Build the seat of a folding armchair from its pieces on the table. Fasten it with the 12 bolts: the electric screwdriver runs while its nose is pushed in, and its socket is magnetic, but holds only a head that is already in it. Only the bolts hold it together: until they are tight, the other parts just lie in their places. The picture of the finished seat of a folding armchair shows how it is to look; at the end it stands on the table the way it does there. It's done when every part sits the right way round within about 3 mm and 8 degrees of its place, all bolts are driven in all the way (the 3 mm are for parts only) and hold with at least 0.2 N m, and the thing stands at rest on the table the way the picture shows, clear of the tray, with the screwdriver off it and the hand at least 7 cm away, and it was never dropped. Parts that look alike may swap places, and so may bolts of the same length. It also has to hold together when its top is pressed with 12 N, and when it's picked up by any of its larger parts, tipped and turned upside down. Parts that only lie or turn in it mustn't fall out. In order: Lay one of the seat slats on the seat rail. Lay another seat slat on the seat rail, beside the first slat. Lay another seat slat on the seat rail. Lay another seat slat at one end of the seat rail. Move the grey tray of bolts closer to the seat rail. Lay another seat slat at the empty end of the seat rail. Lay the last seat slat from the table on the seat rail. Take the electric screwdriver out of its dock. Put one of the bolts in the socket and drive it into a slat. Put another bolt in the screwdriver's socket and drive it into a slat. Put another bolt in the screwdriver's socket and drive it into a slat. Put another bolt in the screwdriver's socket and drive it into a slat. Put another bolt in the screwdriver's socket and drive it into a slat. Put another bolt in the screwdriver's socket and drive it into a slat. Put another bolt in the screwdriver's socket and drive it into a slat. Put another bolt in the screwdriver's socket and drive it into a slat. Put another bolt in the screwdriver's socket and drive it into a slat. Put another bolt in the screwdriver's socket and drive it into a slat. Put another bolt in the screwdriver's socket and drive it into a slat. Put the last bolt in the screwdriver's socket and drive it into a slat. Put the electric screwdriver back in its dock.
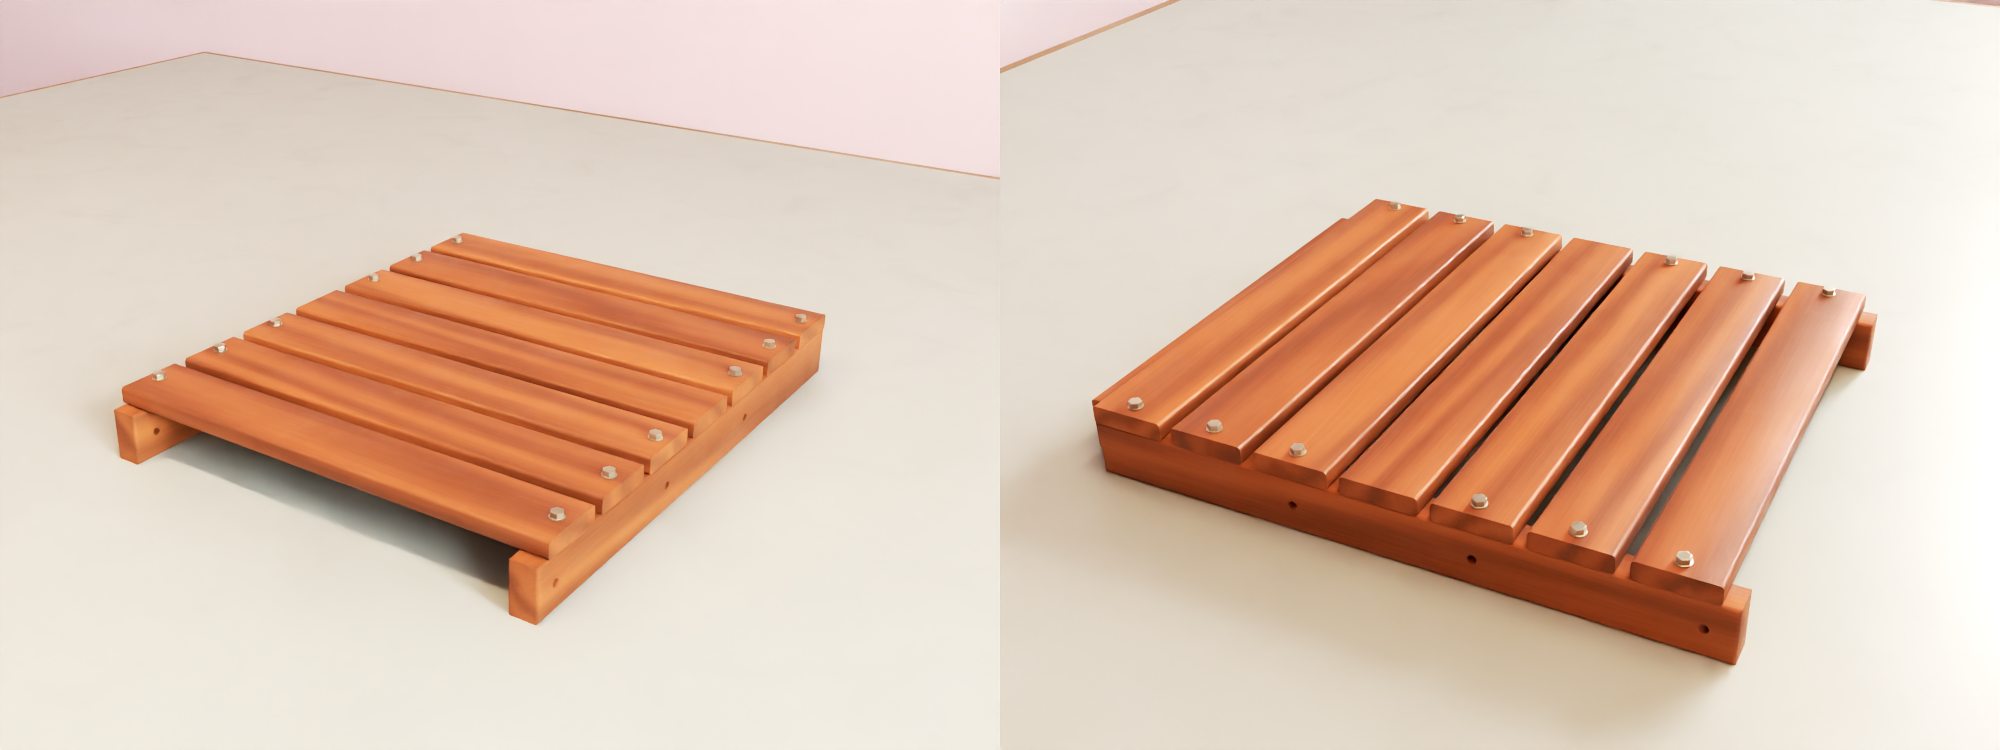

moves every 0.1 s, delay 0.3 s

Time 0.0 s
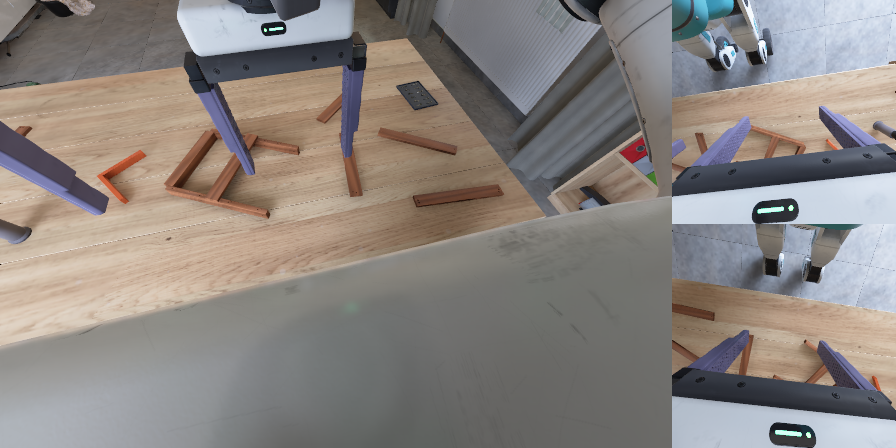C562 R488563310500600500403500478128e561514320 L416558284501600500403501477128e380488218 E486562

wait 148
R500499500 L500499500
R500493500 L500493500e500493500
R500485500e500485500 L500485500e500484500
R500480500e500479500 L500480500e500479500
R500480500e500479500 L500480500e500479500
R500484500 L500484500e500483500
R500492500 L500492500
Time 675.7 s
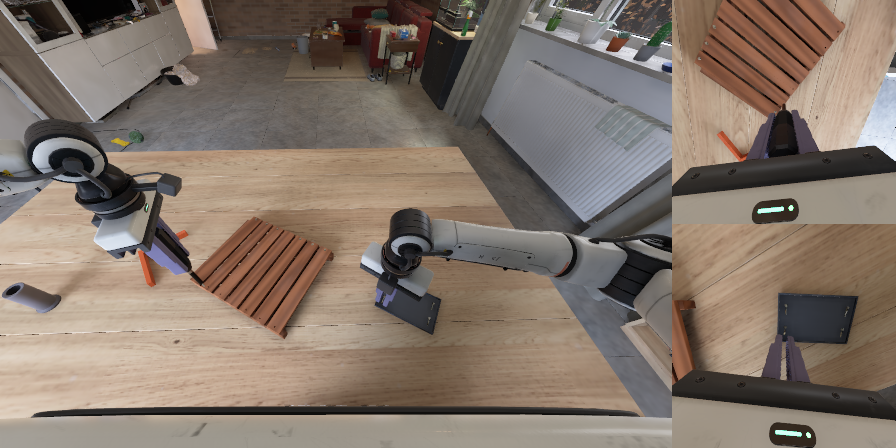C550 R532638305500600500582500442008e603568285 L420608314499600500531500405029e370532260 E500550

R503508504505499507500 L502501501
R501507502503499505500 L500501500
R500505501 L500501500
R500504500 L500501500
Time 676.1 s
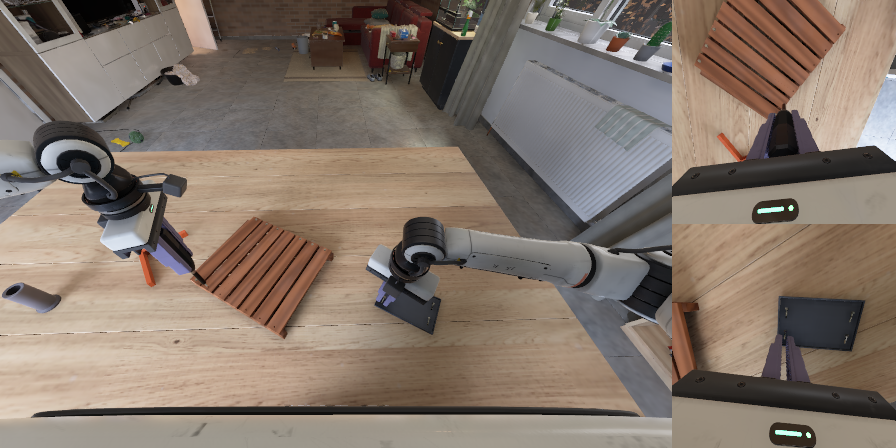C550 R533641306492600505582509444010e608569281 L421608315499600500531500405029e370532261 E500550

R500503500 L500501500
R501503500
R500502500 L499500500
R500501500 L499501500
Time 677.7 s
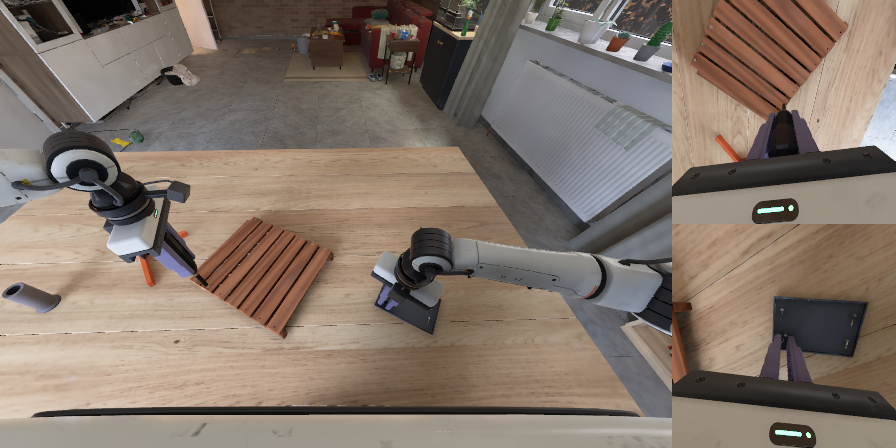C550 R535645305491599506582510444011e611570278 L421611315499600500531500405029e370533261 E500550

R501501500 L501499500
hold
hold
R500501499500500500489
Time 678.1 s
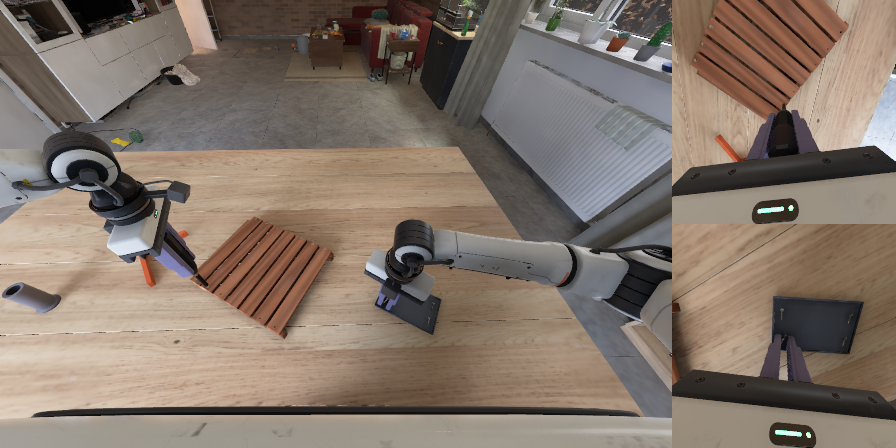C550 R535645305500600500583500444011e605570282 L421611315499600500531500405029e370533261 E500550

L500499500
hold
hold
R500501500
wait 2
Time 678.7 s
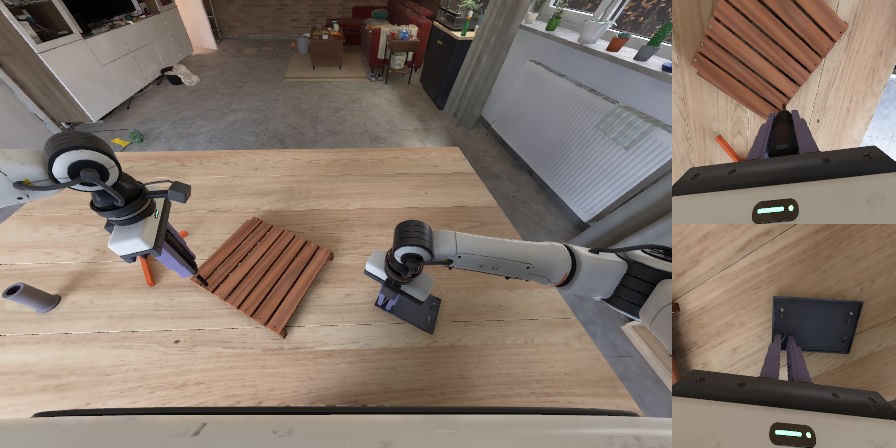C550 R535645305500600500583500444011e605570282 L421612315499600500531500405029e370533261 E500550

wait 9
R500499500
R500492500 L500501500
R500482500 L500502500
R496473501 L500502500
R490466502 L500502500
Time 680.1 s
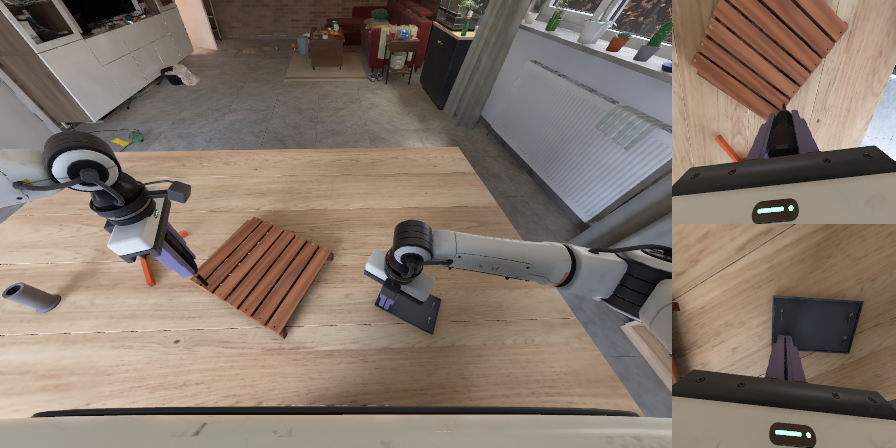C550 R535645305500600500583500444002e605570282 L421611315499600500531500405029e370533261 E500550

R482461503499499500500 L500503500
R476460503499496501500 L500504500
R468466503499486507500 L500505500
R461475502499475513500 L500506500
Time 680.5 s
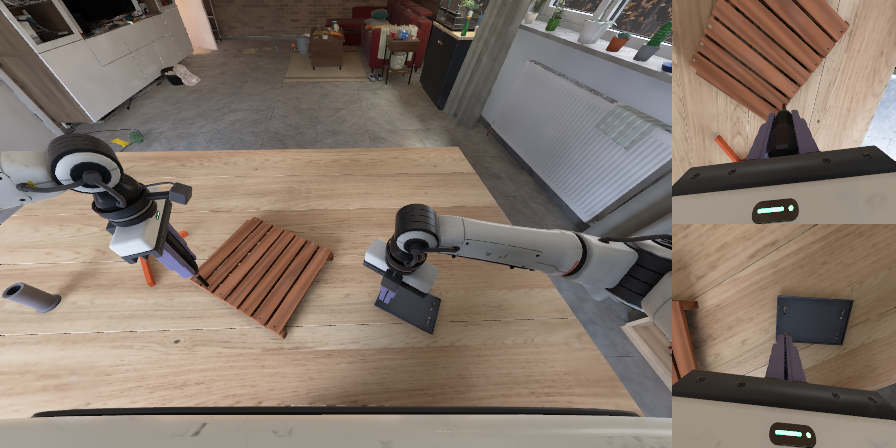C550 R532634305500600501583501444002e604567285 L421612315499600500531500405029e370533261 E500550

R459489501500467517500
R460500499501463520500
R462504500504462523500
R463503501508463525500 L499505500
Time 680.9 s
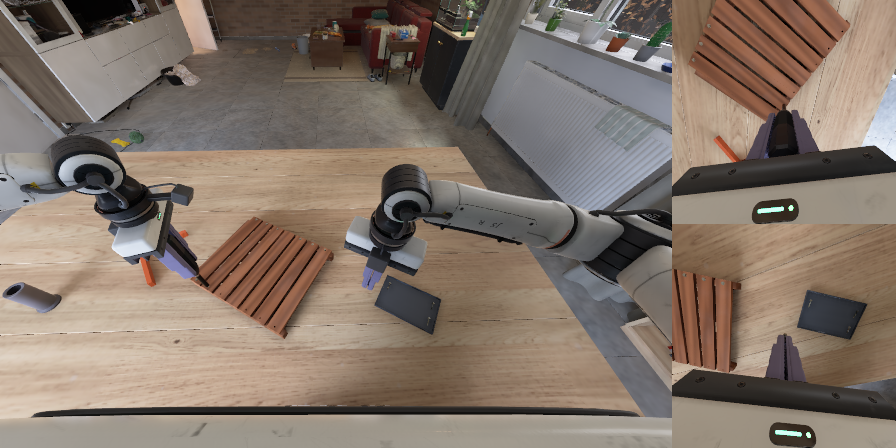C550 R519619307490599498592509463002e597562292 L421613315499600500531500405029e370534262 E500550

R463501502511465525500
R462499503514467526500
R462497505519469527500
R463496507522472527500 L499505500
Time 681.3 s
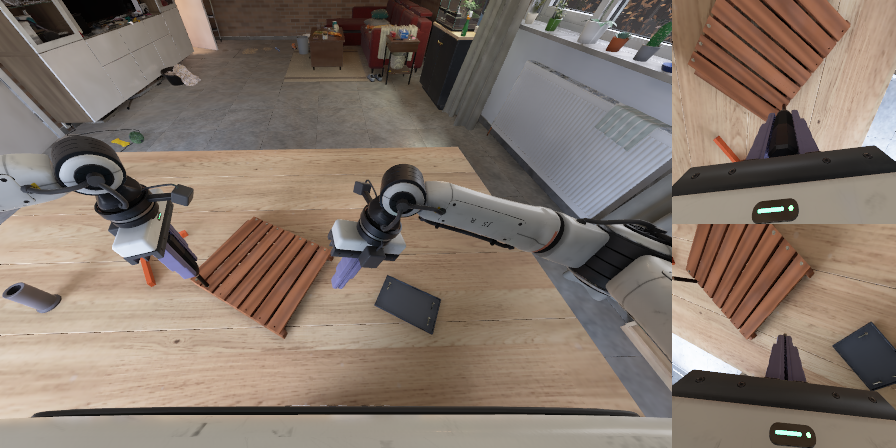C550 R504619307465593491592536513002e597567290 L421613315499600500531500405029e370534262 E500550

R464494510526475527500
R466492512529478527500
R468491514532483526500
R469494516533487524500
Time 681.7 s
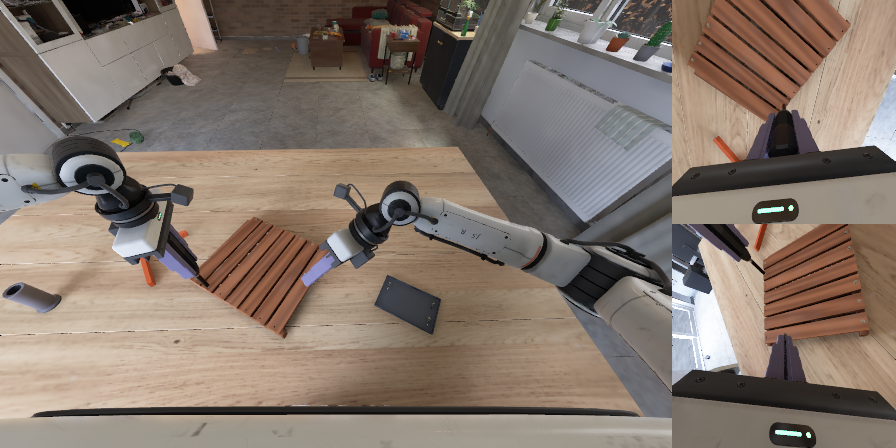C550 R484618310433573487548555568002e595576286 L421614315499600500531500405029e370534262 E500550

R468505517531490521500
R466519516526493517500 L500505500
R469532512515497510500
R472539507506499503500 L499506500
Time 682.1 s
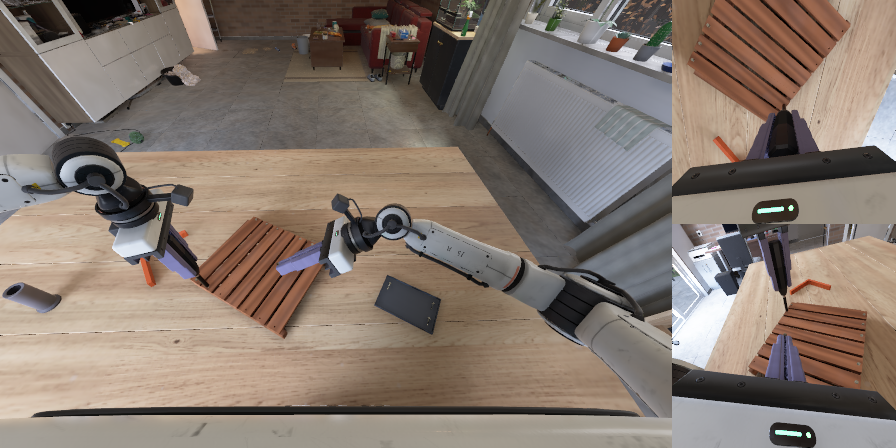C550 R469614317412548494507525597002e591586279 L421614315499600499531500405029e370534262 E500550

R473534503
R474525500
R481516500
R490509500
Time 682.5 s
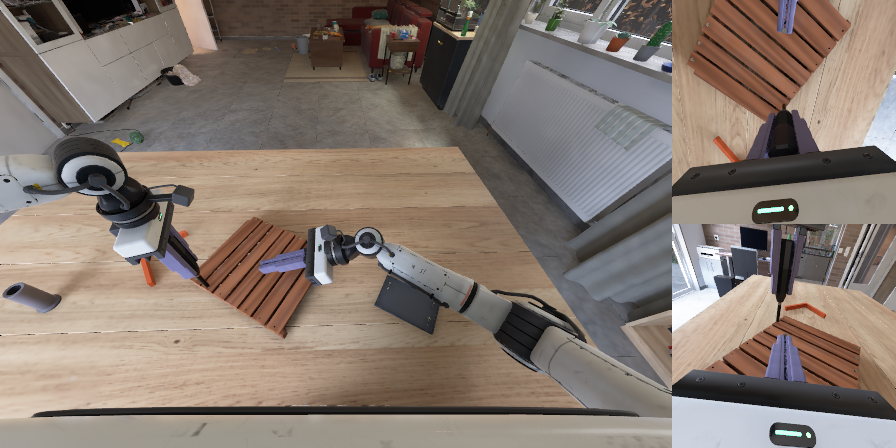C550 R455626322406533498498500600002e576597274 L421614315499600499531500405029e370534262 E500550

R496506500 L500505499
R498506500
R499506501 L500505500
R501508501 L499505500
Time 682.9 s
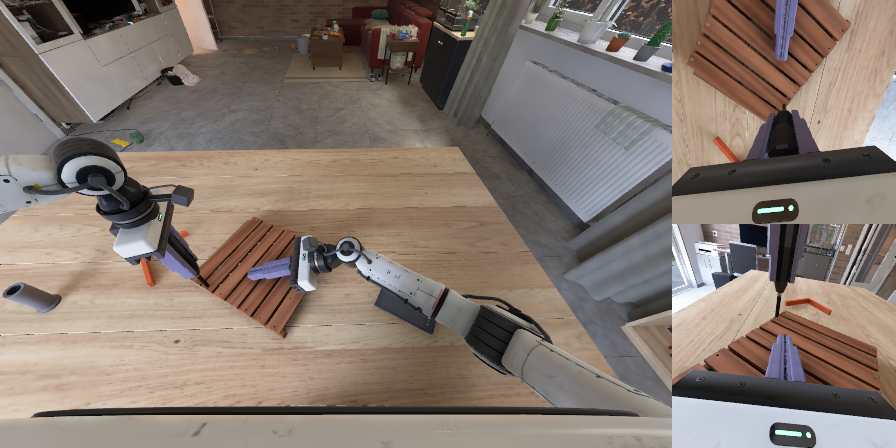C550 R447633322406533498498500600002e567599274 L421614315499600499531500405029e370534262 E500550

R501508500
hold
hold
L500506500
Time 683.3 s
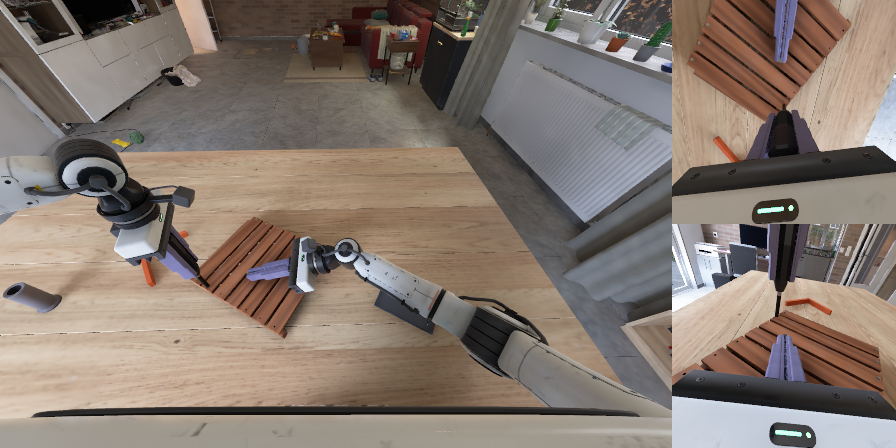C550 R446634322405533498498500600002e565599274 L421614315499600500531500405029e370534262 E500550

hold
hold
L499505500500500499500
L500505500
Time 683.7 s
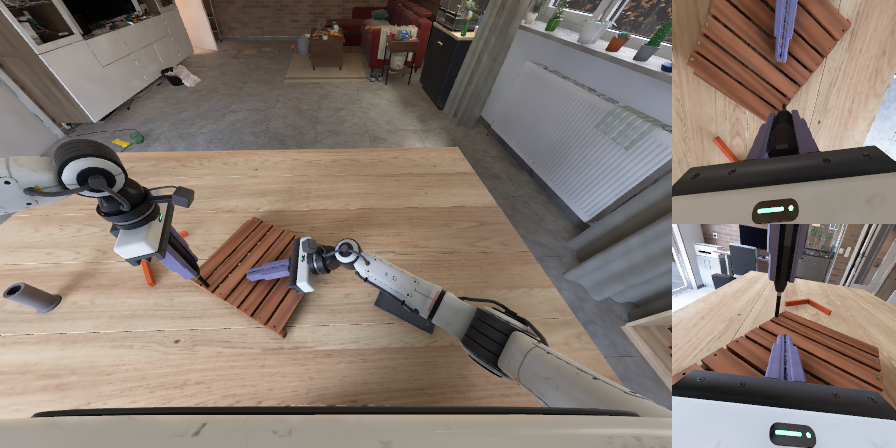C550 R446634322405532498498500600002e565599274 L421614315499600500531500405029e370534262 E500550

L500505500
hold
hold
L500506500
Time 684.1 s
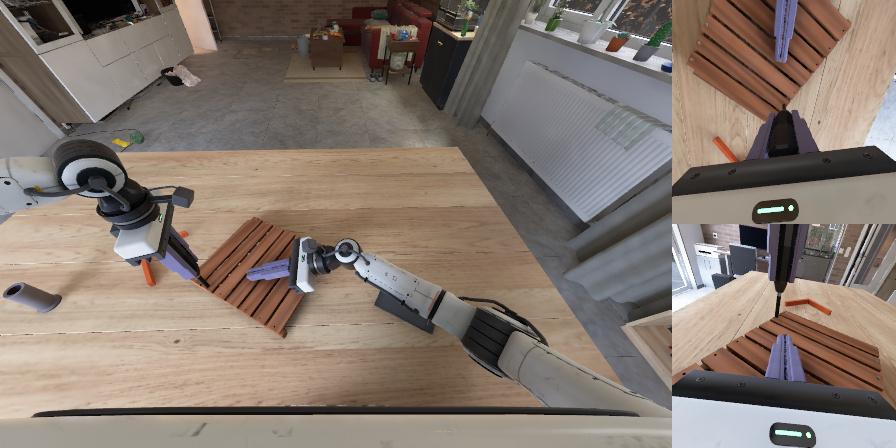C550 R446634322405532498498500600002e565599274 L421614315499600500531500405029e370534262 E500550

hold
hold
hold
L500506500
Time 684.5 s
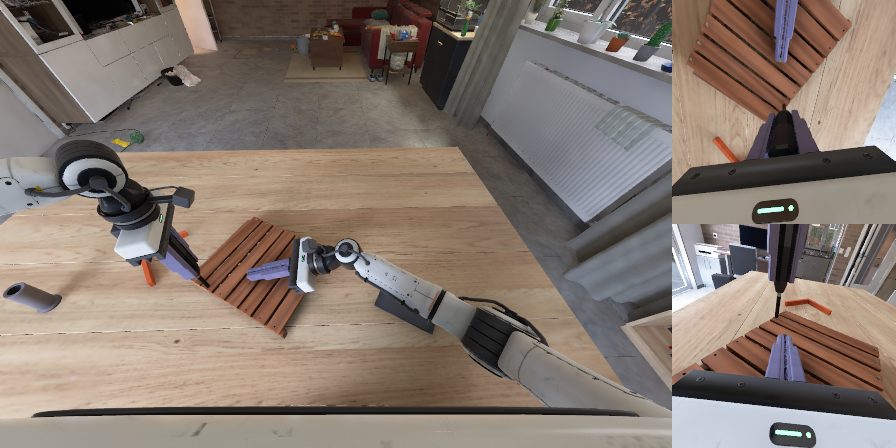C550 R446634322405532498498500600002e565600274 L421615315499600500531500405029e370534262 E500550

hold
L499506500
hold
L500506500
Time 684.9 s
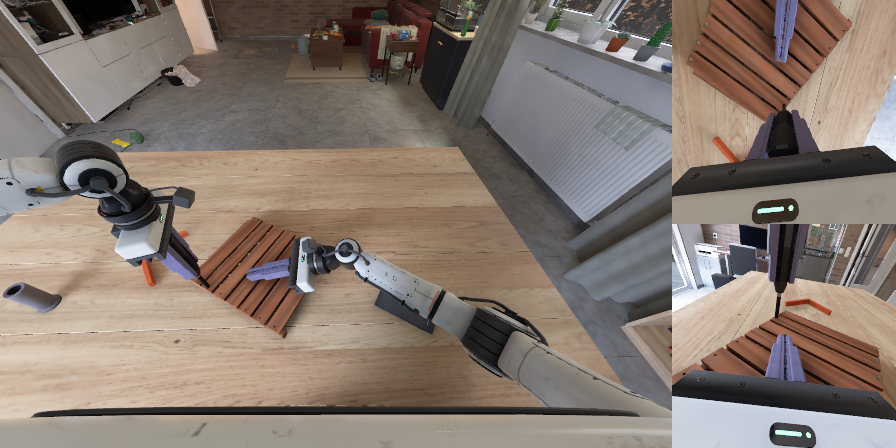C550 R446634323405532498498500600002e565600274 L421615315499600500531500405029e370534262 E500550

hold
L500506500
hold
hold
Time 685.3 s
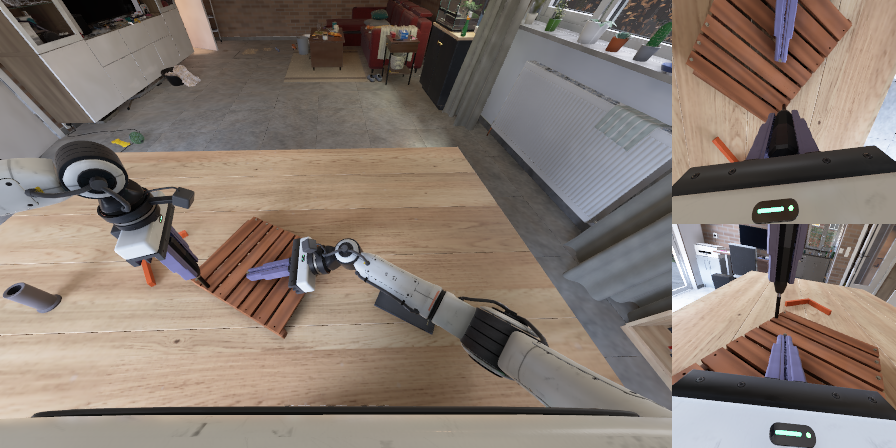C550 R446634323405532498498500600002e565600274 L421615315499600500531500405029e370534262 E500550

hold
hold
hold
hold
